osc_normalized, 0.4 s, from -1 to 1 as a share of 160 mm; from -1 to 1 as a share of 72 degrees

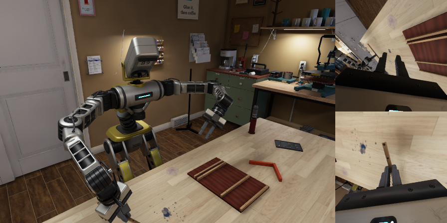R 540 -377 82, 0 35 -94, 31 -89 -33, 7. L 456 114 202, -2 -71 -70, 71 49 -51, 24. Base. Camera 1043 -615 679, -71 60 -36, 64 77 0

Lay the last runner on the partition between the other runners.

[0.026, 0.592, 0.127, 0.299, 0.043, -0.066, 1.00, 0.248, -0.372, -0.207, -0.334, 0.306, 0.171, 0.56, 0.000, 0.000, 0.000]
